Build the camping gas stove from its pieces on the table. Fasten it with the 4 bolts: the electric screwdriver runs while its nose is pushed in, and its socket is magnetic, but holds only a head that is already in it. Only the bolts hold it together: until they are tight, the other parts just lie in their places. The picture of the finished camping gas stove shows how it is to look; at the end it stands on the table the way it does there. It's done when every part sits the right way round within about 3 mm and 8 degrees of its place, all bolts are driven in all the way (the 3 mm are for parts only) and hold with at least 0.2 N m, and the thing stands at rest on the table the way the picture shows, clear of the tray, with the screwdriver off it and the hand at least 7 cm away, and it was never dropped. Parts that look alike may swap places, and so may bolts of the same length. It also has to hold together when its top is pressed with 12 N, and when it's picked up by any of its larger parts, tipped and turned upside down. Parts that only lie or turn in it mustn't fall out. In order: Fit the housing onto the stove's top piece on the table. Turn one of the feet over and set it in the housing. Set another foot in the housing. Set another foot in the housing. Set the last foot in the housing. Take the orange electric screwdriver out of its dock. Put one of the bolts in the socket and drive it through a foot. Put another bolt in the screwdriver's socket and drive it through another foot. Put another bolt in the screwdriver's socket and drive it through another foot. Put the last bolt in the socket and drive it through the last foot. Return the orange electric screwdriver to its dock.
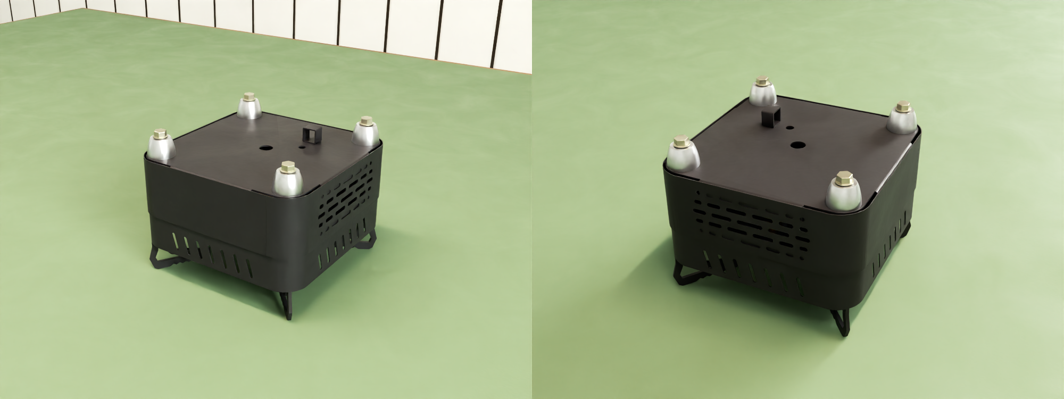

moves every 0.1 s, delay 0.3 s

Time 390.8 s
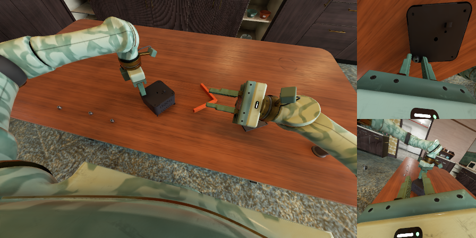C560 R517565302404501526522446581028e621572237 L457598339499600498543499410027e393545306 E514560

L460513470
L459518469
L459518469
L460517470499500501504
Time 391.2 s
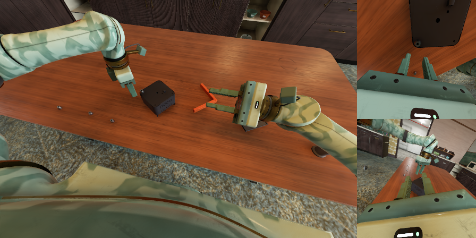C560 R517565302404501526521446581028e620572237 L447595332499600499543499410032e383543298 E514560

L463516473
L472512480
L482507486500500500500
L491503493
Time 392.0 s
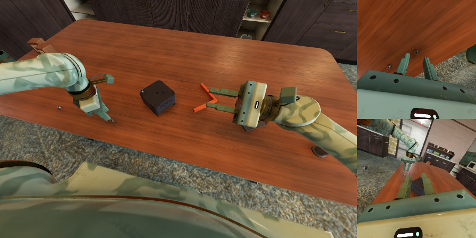C560 R517565302404501526522446581028e621572237 L422606313499600499543499410036e365539271 E514560

hold
hold
hold
hold
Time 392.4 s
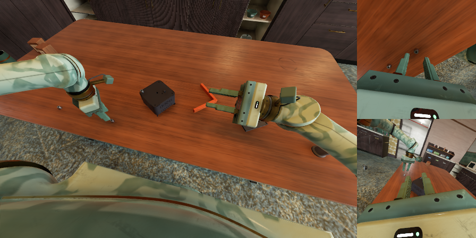C560 R517565302404501526521446581028e621572237 L422606313499600498543499410035e365539271 E514560

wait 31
L500502499500500500495
L499510499
L499518499500500500497
L500524500
L500525500
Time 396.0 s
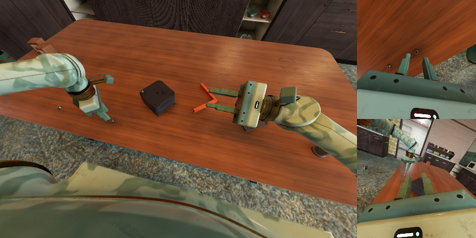C560 R517565302404501526522446581028e621572237 L422607313499600499543499410030e365539271 E514560

L500520500
L500514499
L500507499
hold
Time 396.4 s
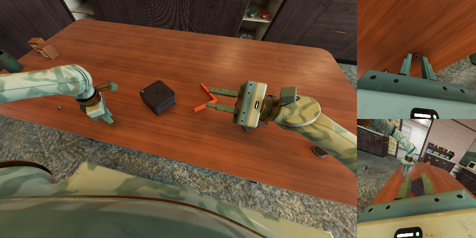C560 R517565302404501526522446581028e621572237 L422616313499600498543499410027e366541273 E514560

hold
L500499500500500500487
hold
hold
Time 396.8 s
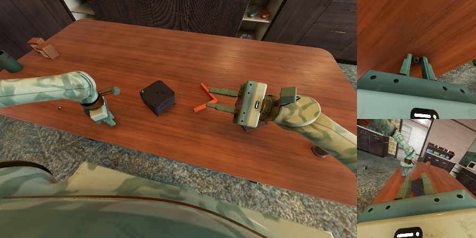C560 R517565302404501526521446581028e621572237 L421620313499600498543499410027e366542273 E514560

hold
hold
hold
hold
hold
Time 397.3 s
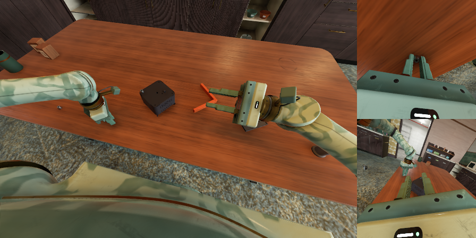C560 R517565302404501526522446581028e621572237 L421620313499600498543499410017e366542273 E514560

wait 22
L501496500
L501488500
L505478504
L511469509500499500500
L520466516
L527468523500498500500e516501530
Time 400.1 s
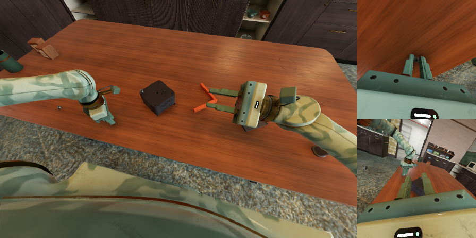C560 R517565302404501526522446581028e621572237 L422618313499600498543499410017e366542273 E514560

L531471528500497500500
L533472528500497500500
L536475527500498500500
L538479528500498500500
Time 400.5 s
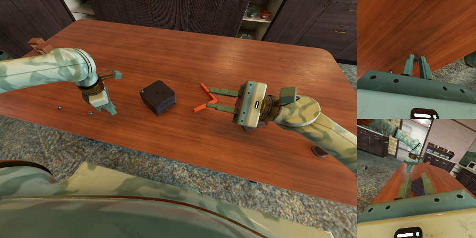C560 R519563304403501526521446582028e623570238 L433601323499600499545499411017e374540285 E514560

L539483529500498500500
L539487530501497500500
L540492530501497500500
L540498530501498500500
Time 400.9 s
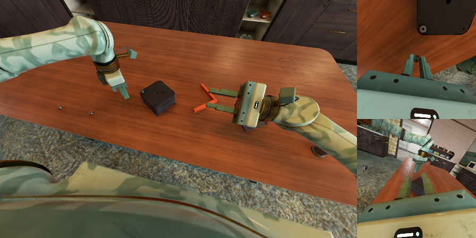C560 R519564304403501526521446582028e623570239 L448592335499600498548498412017e387540302 E514560

L539501529501498499500
L537502528501498499500
L530502524501498499500
L521503517
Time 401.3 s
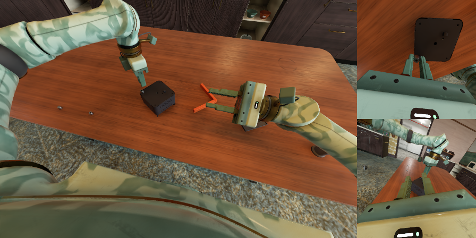C560 R519564304403501526521446582028e623570239 L465589348498600497551499414017e405540314 E514560

L511502509501499500500
L504501504
hold
hold
